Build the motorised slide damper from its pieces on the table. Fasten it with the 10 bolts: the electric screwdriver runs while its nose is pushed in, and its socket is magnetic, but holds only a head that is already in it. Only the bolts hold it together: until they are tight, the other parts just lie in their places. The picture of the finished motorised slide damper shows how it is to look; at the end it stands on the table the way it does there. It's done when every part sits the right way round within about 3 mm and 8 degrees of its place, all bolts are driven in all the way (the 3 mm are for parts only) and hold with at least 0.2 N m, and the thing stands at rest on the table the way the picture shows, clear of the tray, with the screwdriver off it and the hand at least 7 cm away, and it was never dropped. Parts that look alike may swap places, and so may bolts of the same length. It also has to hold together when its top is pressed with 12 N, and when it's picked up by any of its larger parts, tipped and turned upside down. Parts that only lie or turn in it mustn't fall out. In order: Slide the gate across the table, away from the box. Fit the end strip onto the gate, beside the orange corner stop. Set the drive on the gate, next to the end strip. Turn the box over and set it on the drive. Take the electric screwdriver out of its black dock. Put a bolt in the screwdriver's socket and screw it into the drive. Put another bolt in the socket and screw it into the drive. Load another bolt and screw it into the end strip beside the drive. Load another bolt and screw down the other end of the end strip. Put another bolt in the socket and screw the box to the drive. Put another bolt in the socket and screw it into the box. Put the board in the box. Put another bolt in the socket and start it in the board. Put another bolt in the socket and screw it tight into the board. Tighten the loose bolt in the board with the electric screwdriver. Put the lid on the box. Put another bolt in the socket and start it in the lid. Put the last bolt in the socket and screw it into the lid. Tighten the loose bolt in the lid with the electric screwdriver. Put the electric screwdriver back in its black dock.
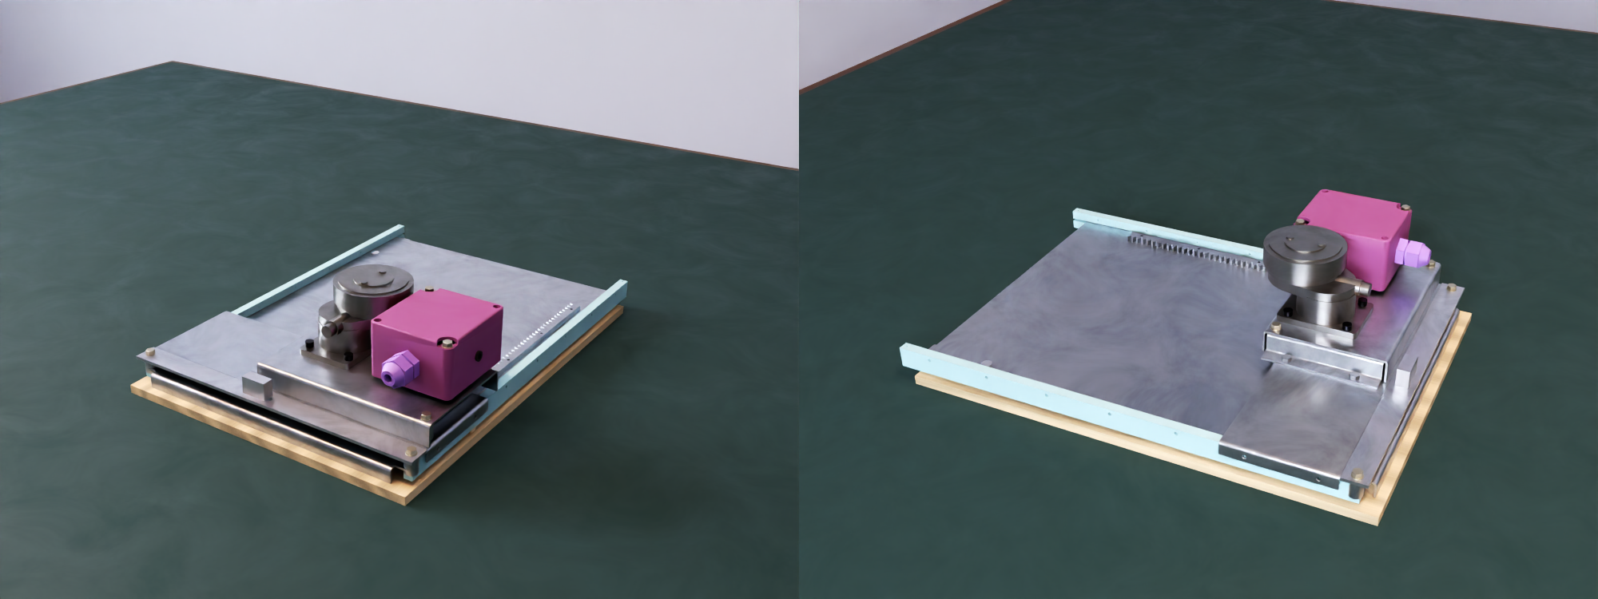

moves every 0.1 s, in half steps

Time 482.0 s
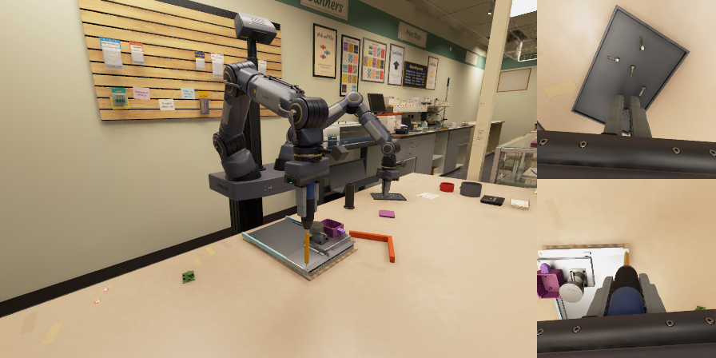C514 R515556389500600500426500433032e474468450 L639596539495600500519501402008e607481583

R497506500
R499504502
R499504502
R499504502
R499500502
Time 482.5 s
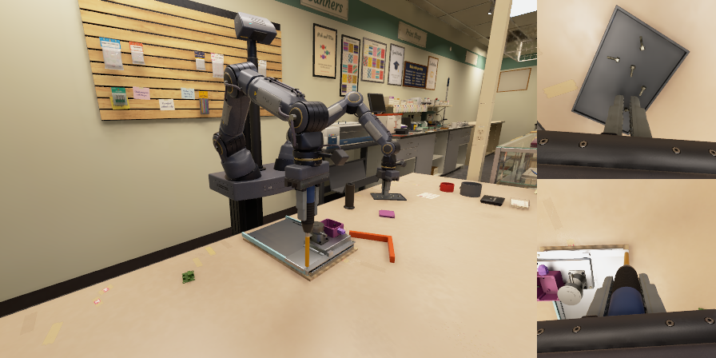C514 R516558389500600500426500433032e475469449 L639596539495600500519501402008e607481583

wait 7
R499496502
hold
hold
R499498502
hold
R499500502
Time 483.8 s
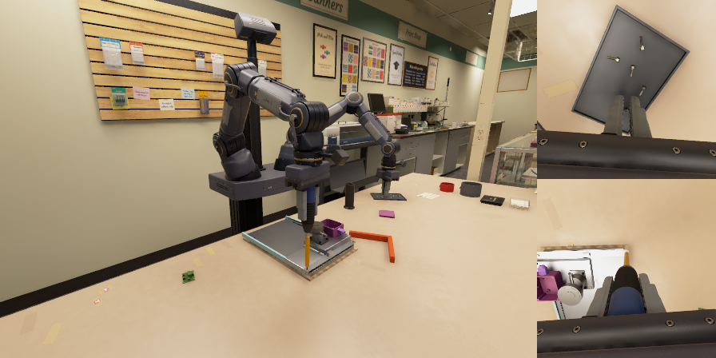C514 R516558389499600500426500433032e475469449 L639596539495600500519501402008e607481583

hold
hold
hold
R499496502501500498500
hold
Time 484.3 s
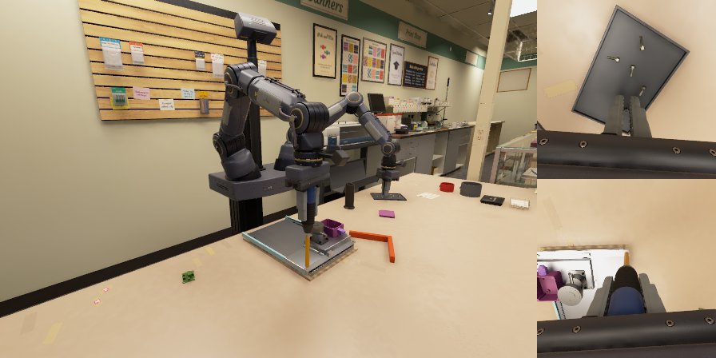C514 R516558389500600500426500433032e475469449 L639596539495600500519501402008e607481583

hold
hold
R499498502
R499502502
R499508502
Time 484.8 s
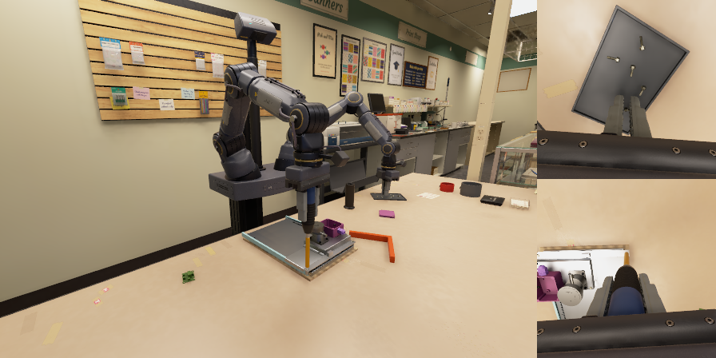C514 R516558389500600500426500433032e475470449 L639596539495600500519501402008e607481583

R499510502
R499510502
R499512502
hold
hold
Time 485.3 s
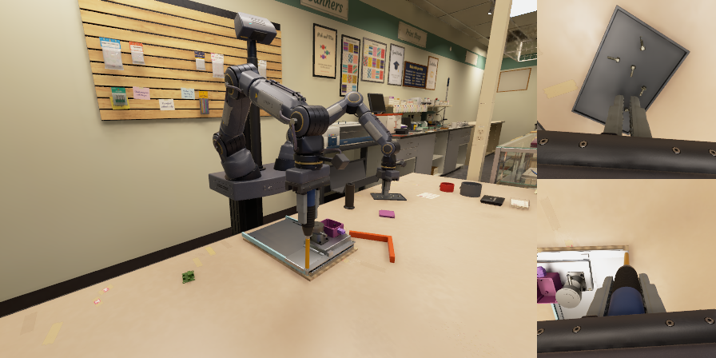C514 R516560389499600500426500433032e475470448 L639596539495600500519501402008e607481583

R499508502
R499510502
hold
R498510503
R498510503
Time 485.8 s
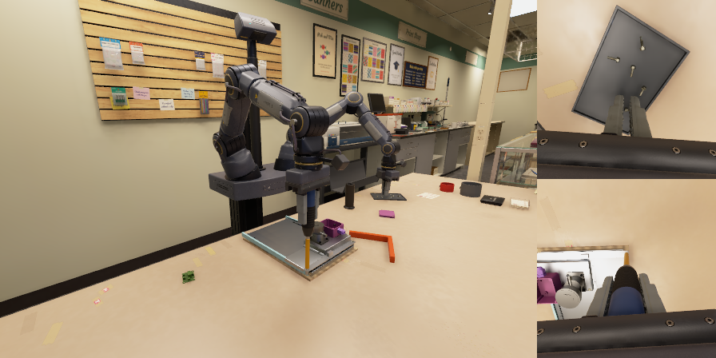C514 R516560389499600500426500433032e475471448 L639596539495600500519501402008e607481583

hold
R499510502
R499512502
hold
hold
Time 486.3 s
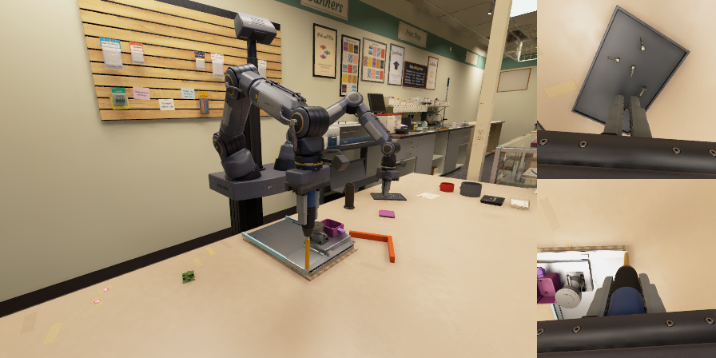C514 R516560389499600500426500433032e476471448 L639596539495600500519501402008e607481583

hold
hold
hold
hold
hold
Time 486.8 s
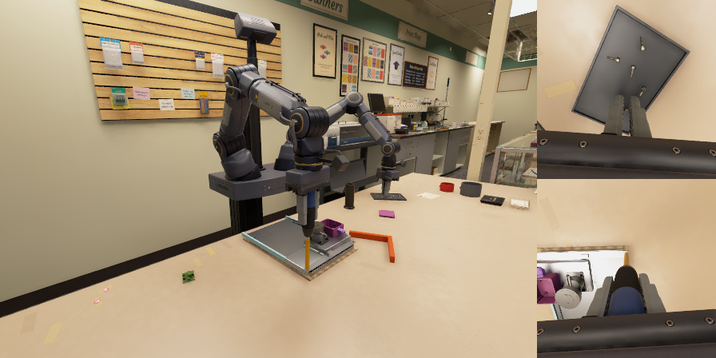C514 R516560389499600500426500433032e476471448 L639596539495600500519501402008e607481583

hold
hold
R499512502
hold
hold
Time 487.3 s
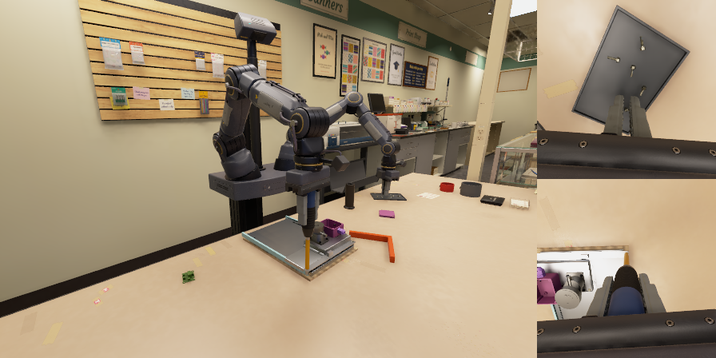C514 R516560389499600500426500433032e476471448 L639596539495600500519501402008e607481583

hold
hold
hold
hold
R498512503
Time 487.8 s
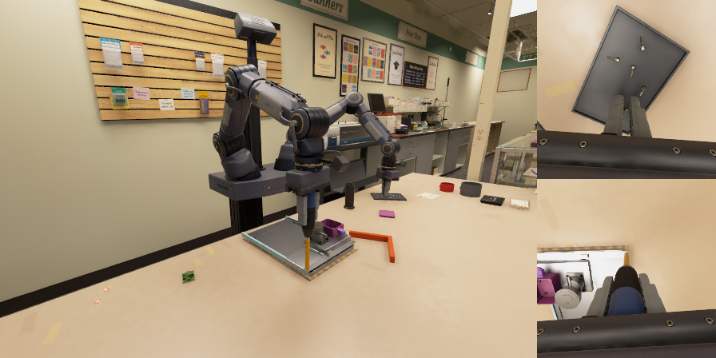C514 R516561389499600500426500433032e476471448 L639596539495600500519501402008e607481583

hold
hold
hold
hold
hold
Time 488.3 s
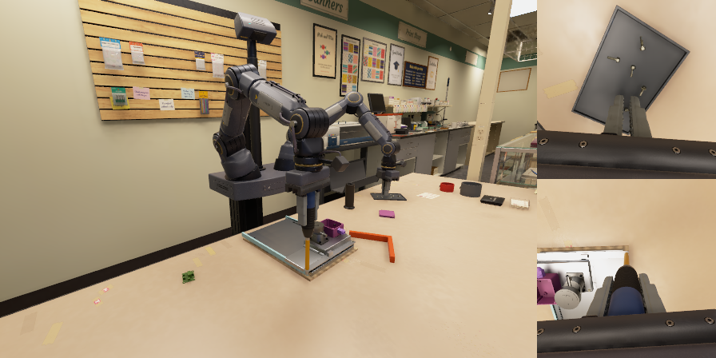C514 R516561389499600500426500433032e475471448 L639596539495600500519501402008e607481583

hold
hold
hold
R499512502
hold
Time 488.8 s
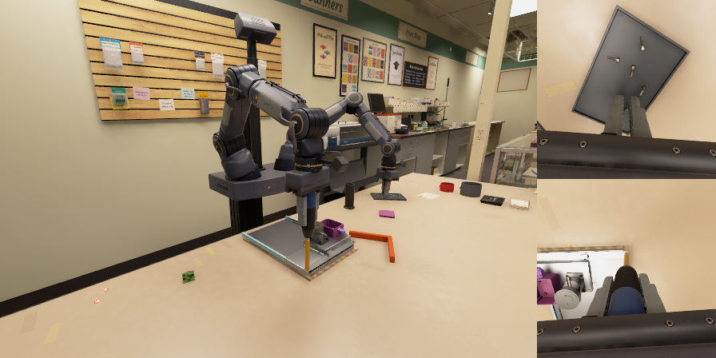C514 R516561389499600500426500433032e476471448 L639596539495600500519501402008e607481583

hold
hold
hold
hold
hold
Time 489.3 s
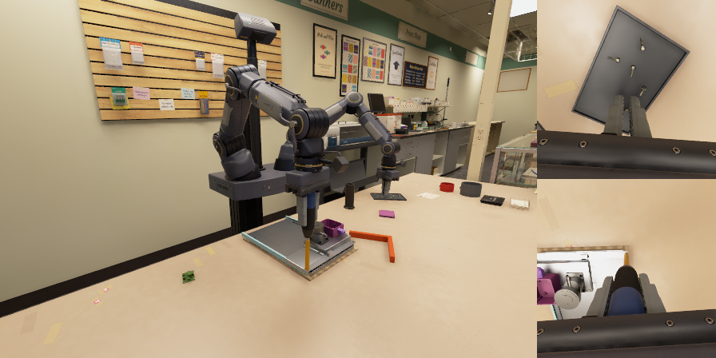C514 R516561389499600500426500433032e476471448 L639596539495600500519501402008e607481583

hold
hold
hold
hold
hold
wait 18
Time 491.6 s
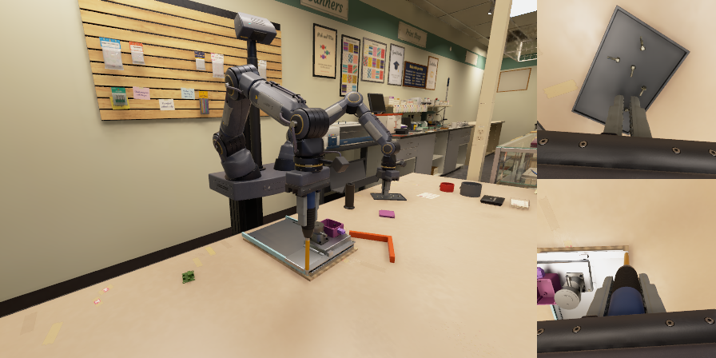C514 R516561389499600500426500433032e476471448 L639596539495600500519501402008e607481583

hold
hold
hold
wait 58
L498498499500498500500
L497498498500486500500
